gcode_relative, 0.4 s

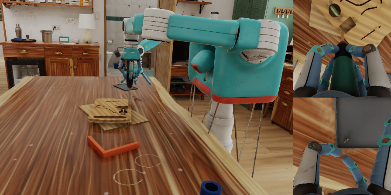R 359 -500 794, 0 0 -100, -20 -98 0, 7, tips 0 -10 111, 93 0 111, 0 10 111, -92 0 112. L 422 -71 939, 1 0 -100, 100 5 1, 24, tips 0 19 122, 17 0 122, 0 -19 123, -21 0 123. Base. Camera 477 953 1166, -12 -95 -30, -99 12 5

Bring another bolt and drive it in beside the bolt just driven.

T1 G91 G1 X0.0 Y0.0 Z0.0 A0.0 B0.0 C0.0 S7.3
T2 G91 G1 X0.0 Y0.0 Z0.0 A0.0 B0.0 C0.0 S9.2
T2 M100 (thumb) 0.0 -0.9 0.0
T2 M100 (middle) 0.0 1.0 0.5
